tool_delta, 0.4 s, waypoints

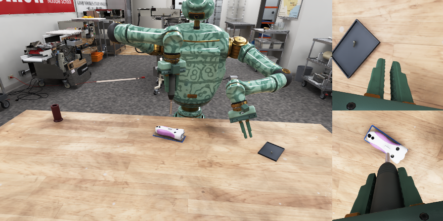R 25 315 835, 0 100 0, 90 0 43, 32. L 368 499 749, 30 88 -38, -90 39 20, 10. Base. Camera 1326, 0 45 89, 100 -1 0

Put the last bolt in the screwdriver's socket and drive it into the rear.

R500500499500500500490 L496408555455469506500 B500500500
